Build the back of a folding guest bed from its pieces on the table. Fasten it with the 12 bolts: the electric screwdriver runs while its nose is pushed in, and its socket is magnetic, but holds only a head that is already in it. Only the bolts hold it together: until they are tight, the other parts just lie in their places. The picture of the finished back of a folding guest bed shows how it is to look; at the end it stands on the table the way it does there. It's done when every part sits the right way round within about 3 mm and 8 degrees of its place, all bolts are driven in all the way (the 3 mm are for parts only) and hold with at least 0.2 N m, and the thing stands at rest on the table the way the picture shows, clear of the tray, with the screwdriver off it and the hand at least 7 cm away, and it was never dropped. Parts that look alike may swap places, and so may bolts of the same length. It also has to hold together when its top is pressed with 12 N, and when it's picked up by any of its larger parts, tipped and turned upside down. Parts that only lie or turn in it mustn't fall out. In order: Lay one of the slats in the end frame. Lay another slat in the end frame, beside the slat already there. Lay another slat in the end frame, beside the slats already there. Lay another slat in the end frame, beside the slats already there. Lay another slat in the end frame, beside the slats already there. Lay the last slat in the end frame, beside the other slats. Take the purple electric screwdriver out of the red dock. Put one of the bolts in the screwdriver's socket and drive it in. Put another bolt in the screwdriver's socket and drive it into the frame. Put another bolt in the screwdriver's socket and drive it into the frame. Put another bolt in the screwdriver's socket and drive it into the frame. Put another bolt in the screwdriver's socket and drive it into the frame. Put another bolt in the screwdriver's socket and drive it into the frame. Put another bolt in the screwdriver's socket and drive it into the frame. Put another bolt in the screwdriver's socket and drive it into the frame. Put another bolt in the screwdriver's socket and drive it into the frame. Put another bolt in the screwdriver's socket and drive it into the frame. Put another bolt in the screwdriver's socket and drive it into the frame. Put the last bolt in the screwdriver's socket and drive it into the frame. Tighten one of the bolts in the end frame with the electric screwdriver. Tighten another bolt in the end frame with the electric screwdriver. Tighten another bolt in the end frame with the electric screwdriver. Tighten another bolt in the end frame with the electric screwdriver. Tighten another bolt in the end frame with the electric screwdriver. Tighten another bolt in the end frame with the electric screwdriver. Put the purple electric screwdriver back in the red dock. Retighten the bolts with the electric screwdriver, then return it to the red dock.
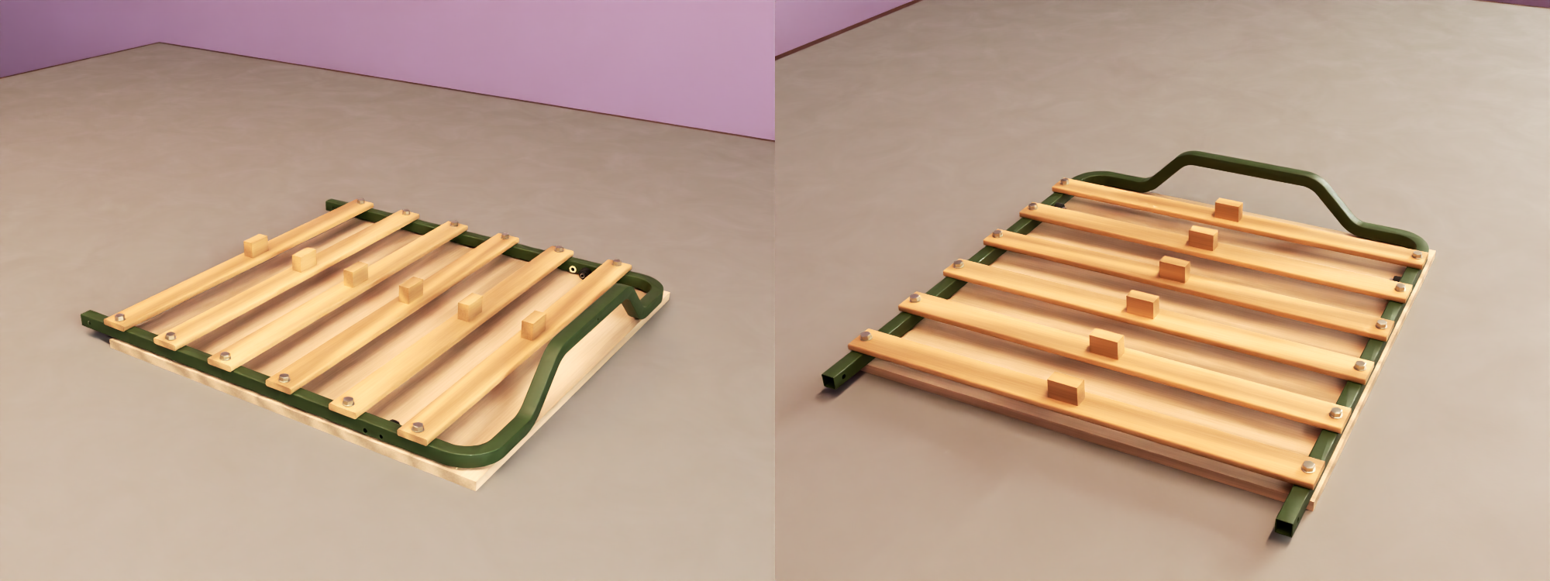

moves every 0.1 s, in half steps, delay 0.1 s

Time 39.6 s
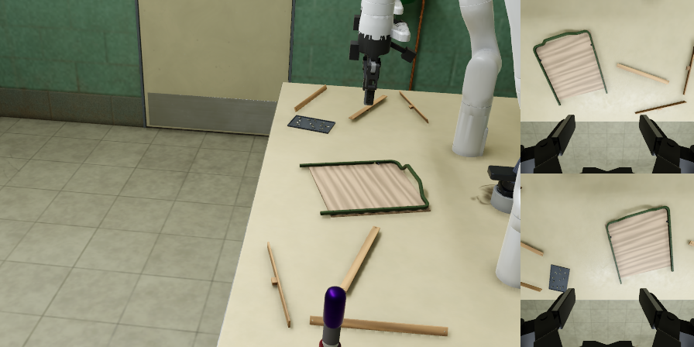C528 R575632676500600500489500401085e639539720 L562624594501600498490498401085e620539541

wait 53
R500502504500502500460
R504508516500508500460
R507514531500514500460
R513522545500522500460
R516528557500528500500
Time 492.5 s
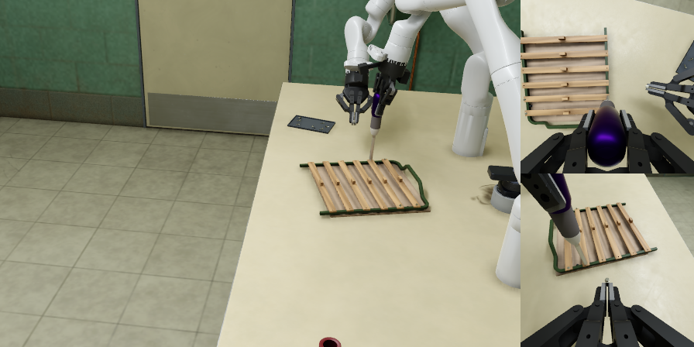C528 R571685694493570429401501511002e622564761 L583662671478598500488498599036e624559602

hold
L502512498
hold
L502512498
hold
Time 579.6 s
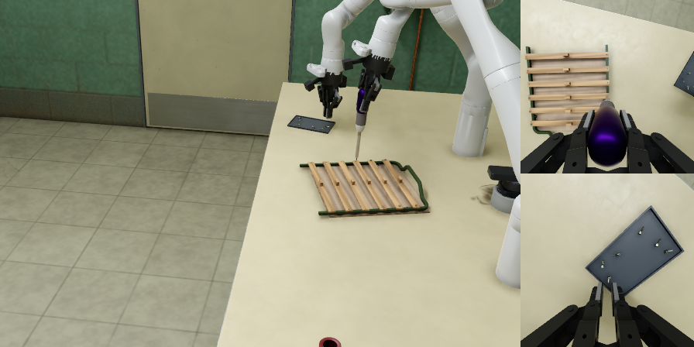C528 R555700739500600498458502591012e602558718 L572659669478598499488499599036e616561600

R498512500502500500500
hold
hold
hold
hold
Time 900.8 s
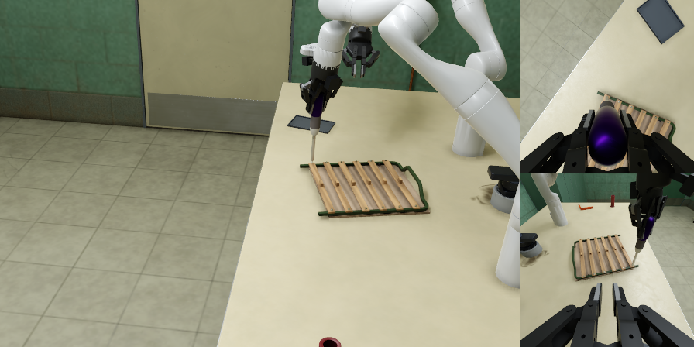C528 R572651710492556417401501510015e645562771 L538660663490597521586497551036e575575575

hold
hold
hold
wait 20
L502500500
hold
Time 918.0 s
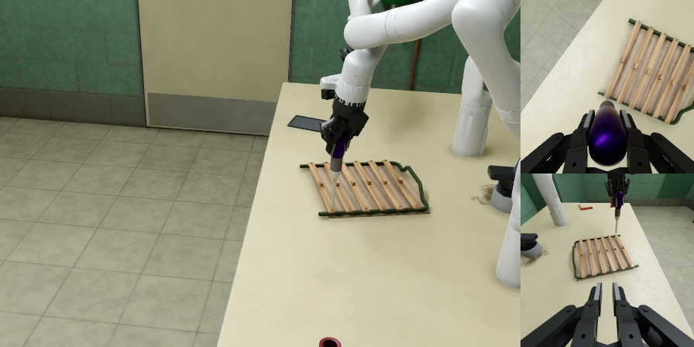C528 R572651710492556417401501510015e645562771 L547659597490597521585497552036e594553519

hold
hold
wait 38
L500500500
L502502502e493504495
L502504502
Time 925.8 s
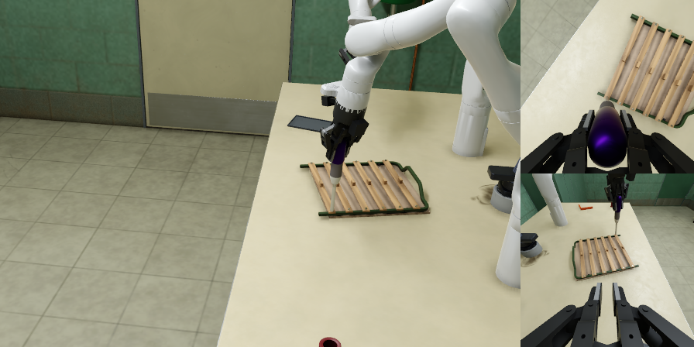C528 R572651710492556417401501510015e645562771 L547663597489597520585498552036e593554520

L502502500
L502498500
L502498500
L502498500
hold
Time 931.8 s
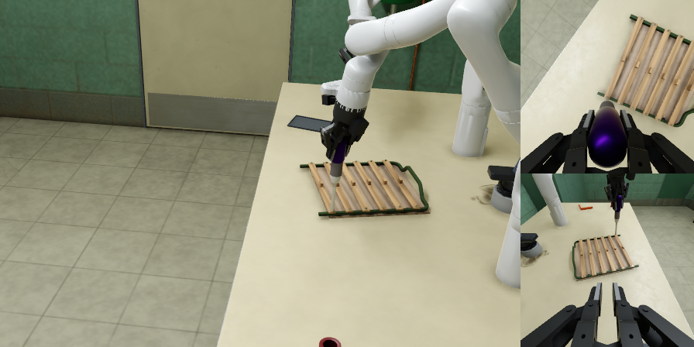C528 R572651710492556417401501510015e645562771 L547663597489597521585498552036e593554519

L489500495505500491500
L474500485512500483500
L459502476517500474500
L451506471521500470500
L449510471521500470500
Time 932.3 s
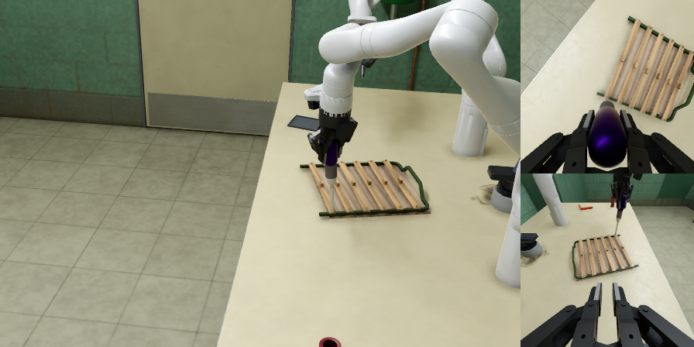C528 R572651710492556417401501510015e645562771 L541663593505596529584480551036e585562512

L453512473521498472500
L455514477519498472500
L470510483514498480500
L483504492507500489500
L492496497
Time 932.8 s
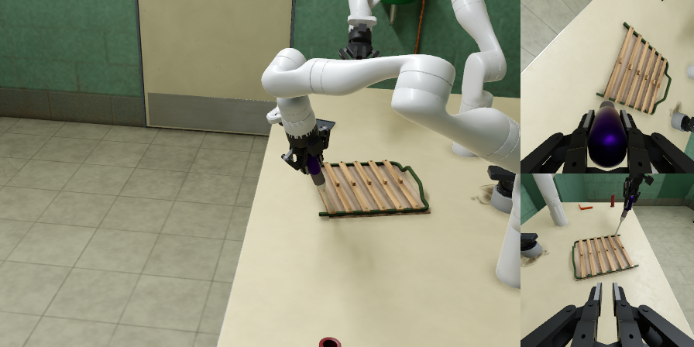C528 R572651710492556417401501510015e645562771 L531666587527586543576453546036e569584503

L496490496
L491480493
L489470493
L496460498500500502500
L511454505498500504500e516474502
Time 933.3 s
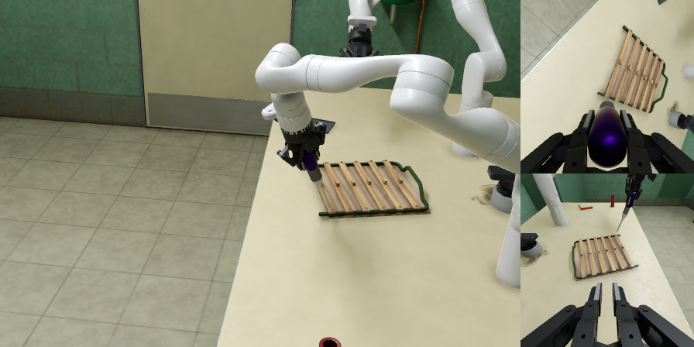C528 R572651710492556417401501510015e645562771 L528662585527586543576453546036e568584503

L532460513493500511500
L550476519488500519500
L569490529485500526500
L578494532483500528500
L582494535481500530500
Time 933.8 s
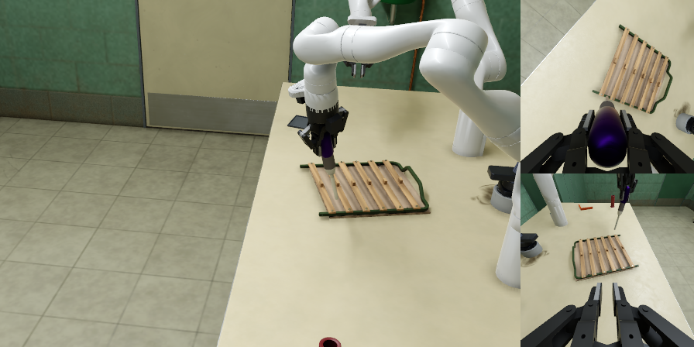C528 R572651710492556417401501510015e645562771 L541655591513593535582470549036e580569505

L578492534481500530500e590412555
L566500529485500526500
L551510521488500519500
L531518511493500511500
L515520504
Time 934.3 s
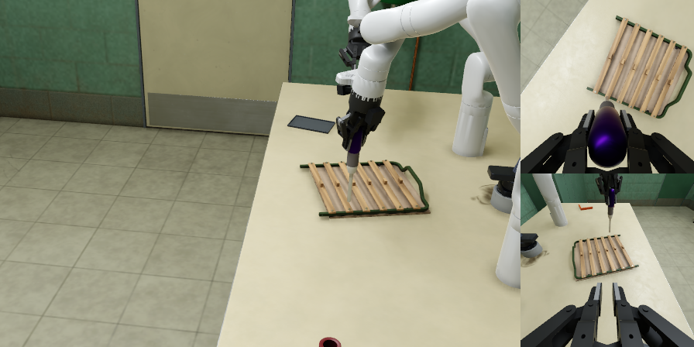C528 R572651710492556417401501510015e645562771 L557656598492597522585495552036e600549519

L502516500
hold
L500498500
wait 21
L500500500
L500502498
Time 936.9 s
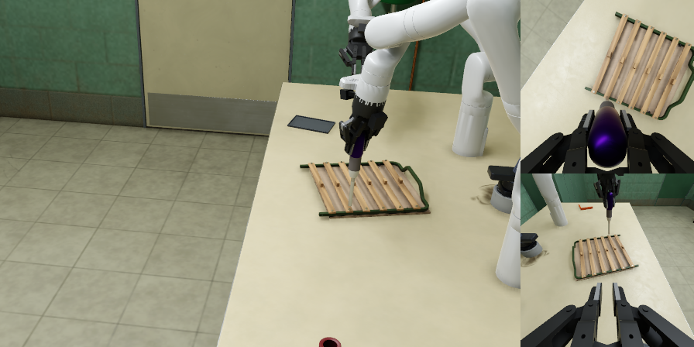C528 R572651710492556417401501510015e645562771 L559659599490597521586497552036e601549521

L500506496
L500506496
L500506498
hold
L500502500
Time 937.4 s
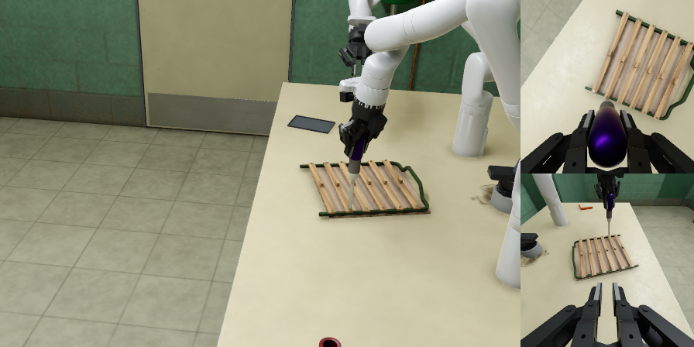C528 R572651710492556417401501510015e645562771 L559661598490597521585497552036e600549520

hold
L500502500
L500502500
L500504500
L500506498
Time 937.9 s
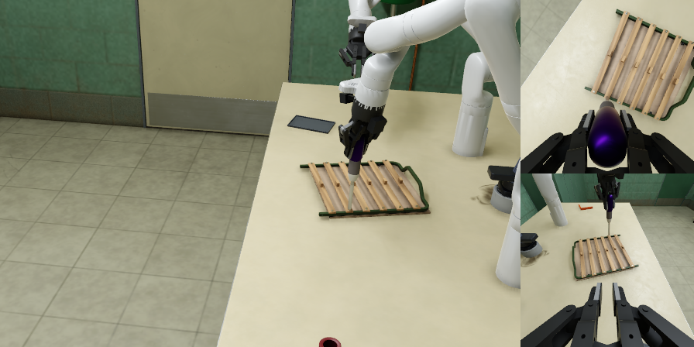C528 R572651710492556417401501510015e645562771 L559662598490597521586497552036e600549521

L502508498
L502510498
L502510498
L502512498
L502512498
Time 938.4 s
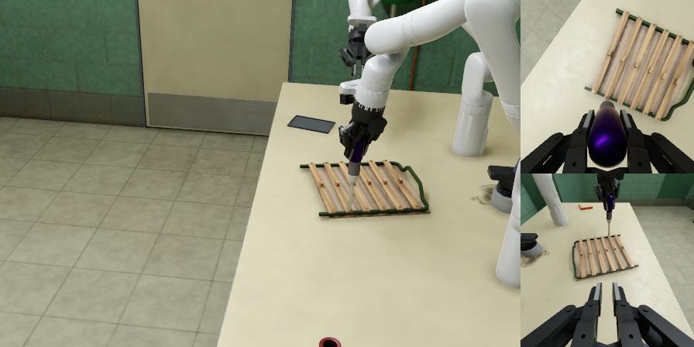C528 R572651710492556417401501510015e645562771 L559662598490597521586498552036e600549521

hold
L504510498
L504510498
hold
L502510498
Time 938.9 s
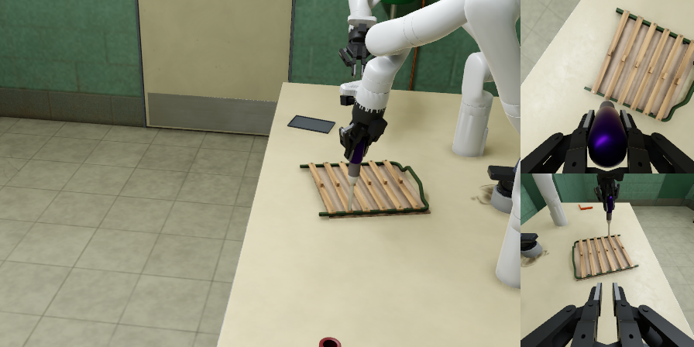C528 R572651710492556417401501510015e645562771 L559663598490597521586498552036e600549521

hold
L502510498
hold
L502510498
hold
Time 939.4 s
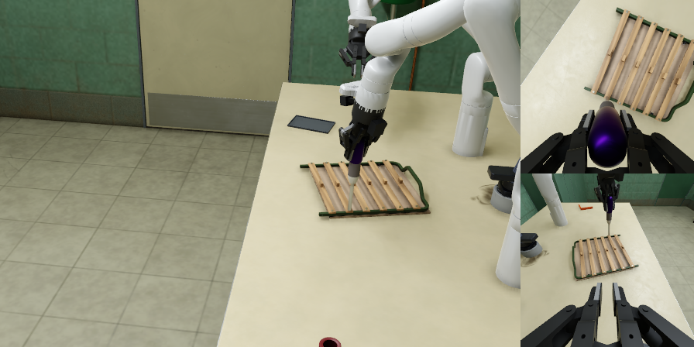C528 R572651710492556417401501510015e645562771 L559663598490597521586498552036e600549521

hold
hold
hold
hold
hold
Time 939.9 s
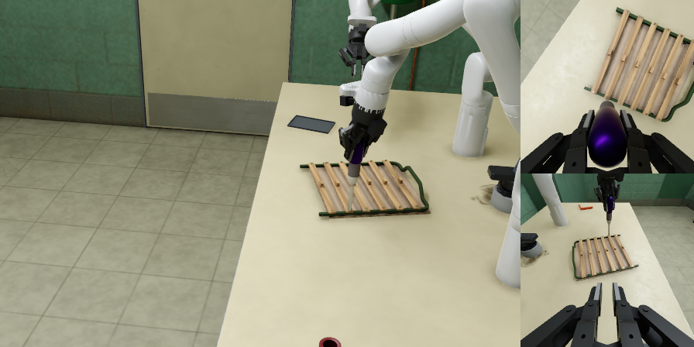C528 R572651710492556417401501510015e645562771 L559663598490597521586498552036e600549521

hold
hold
L502510498
hold
hold
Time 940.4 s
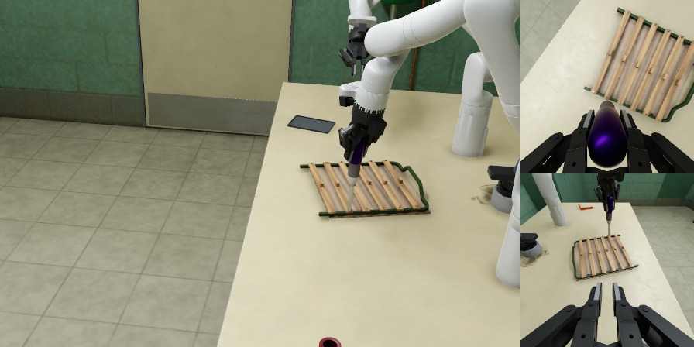C528 R572651710492556417401501510015e645562771 L559664598490597521585497553036e600549521

L502510496
L502508498
L502504498
L502500498
L500498498
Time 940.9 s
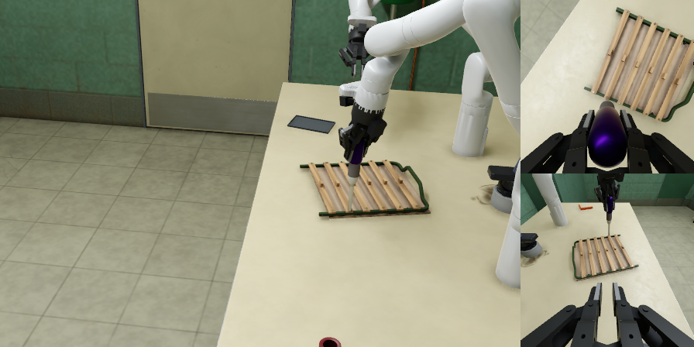C528 R572651710492556417401501510015e645562771 L559663598490597521586498552036e599549521

L500498500
hold
hold
hold
hold
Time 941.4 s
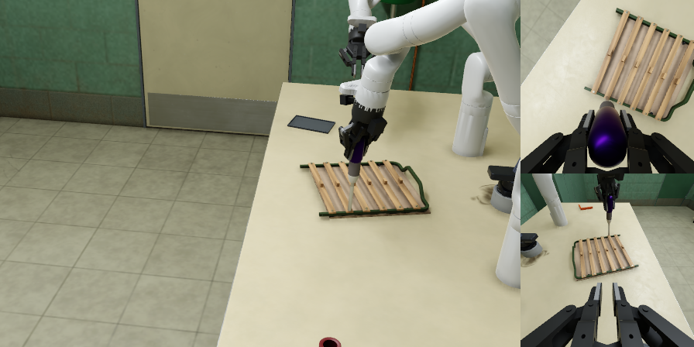C528 R572651710492556417401501510015e645562771 L559663598490597521586498552036e600549521

hold
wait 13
L498502498
L494502497502500496500
L485502492505500491500e471524471
L470504481512500483500
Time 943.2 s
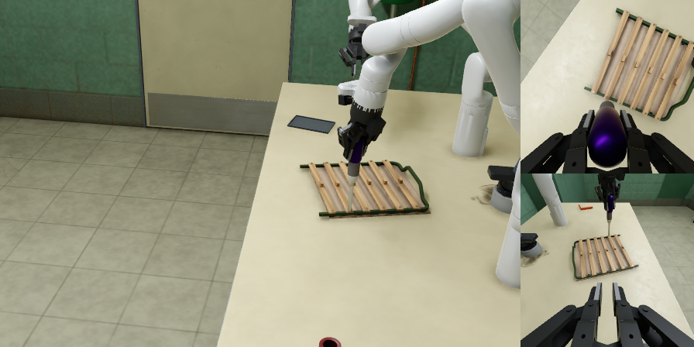C528 R572651710492556417401501510015e645562771 L558663598492597522585495552036e599550520

L457506470517500474500
L450510467519500470500
L453512471519500470500
L453516473517498472500
L457516476517498474500
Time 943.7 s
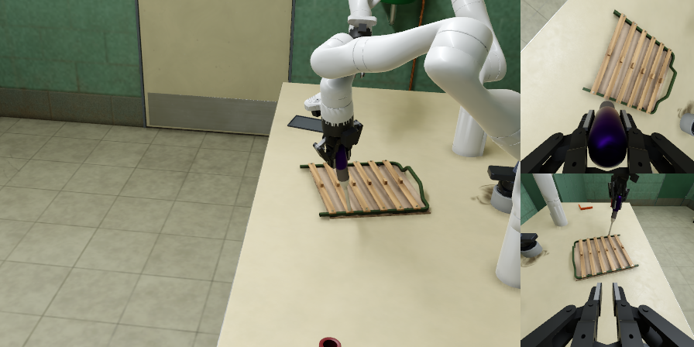C528 R572651710492556417401501510015e645562771 L547665591518591537580465548036e581568504

L472512485512498485500
L487504493505500493500
L494494499
L492484497
L489474495
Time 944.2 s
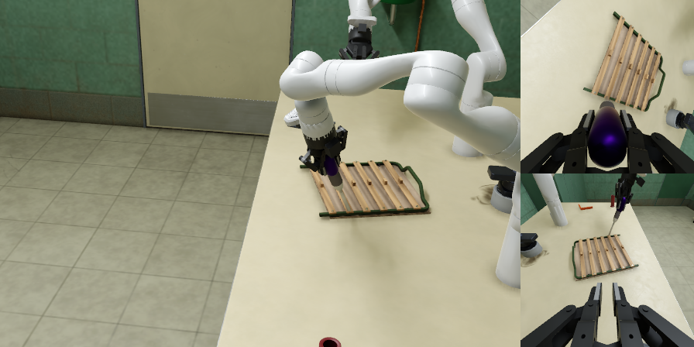C528 R572651710492556417401501510015e645562771 L542667588528586543575453545036e573581499

L489466495
L498460498500500502500
L511454505497500506500
L536466514491500513500e541446512
L557482526486500522500
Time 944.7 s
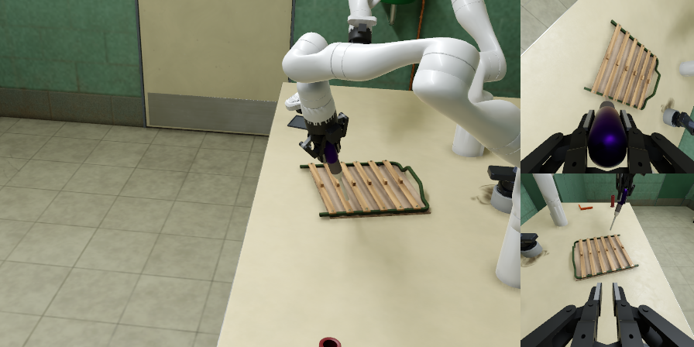C528 R572651710492556417401501510015e645562771 L542657588525587542577456546036e576576500

L572492532483500528500
L578492536481500530500
L582494533481500530500
L578494530483500530500e595422562
L565502523486500524500
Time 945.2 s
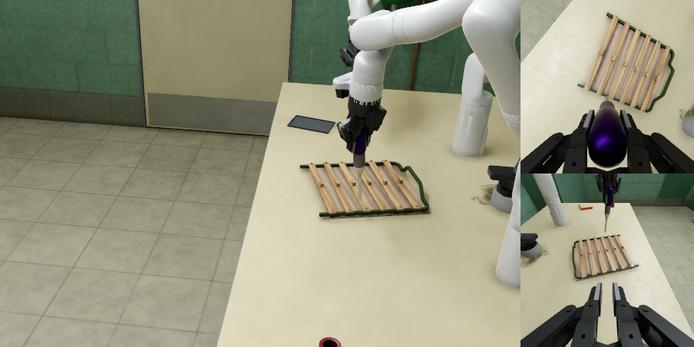C528 R572651710492556417401501510015e645562771 L562655597501596527585485551036e597553512

L546512517492500517500
L525520509495500509500
L511518505
L502510502
hold
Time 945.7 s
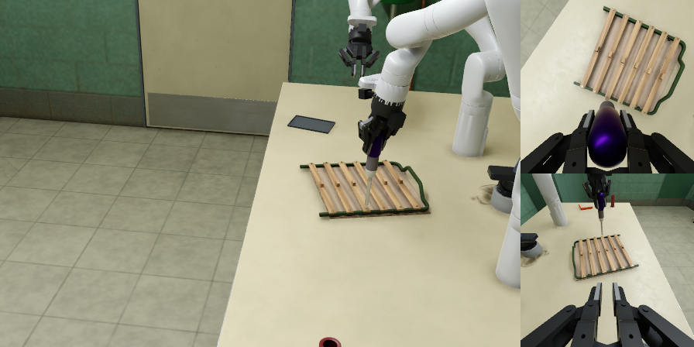C528 R572651710492556417401501510015e645562771 L570659600490597521585498552036e609544522

hold
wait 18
L500500498
L502502498
L502502498
L502502498
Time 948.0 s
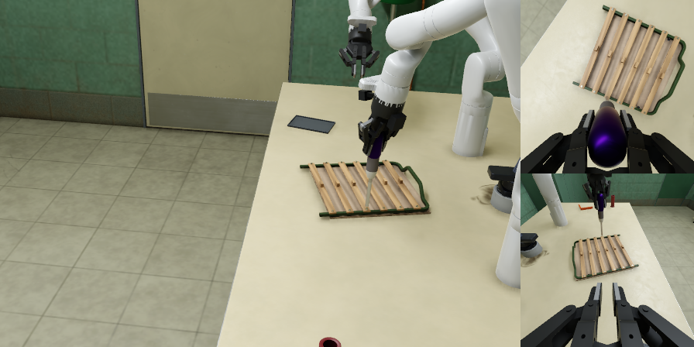C528 R572651710492556417401501510015e645562771 L571660600490597521586498552036e608545522

L500504500
L500504500
L500502500
L500500500
L500500500
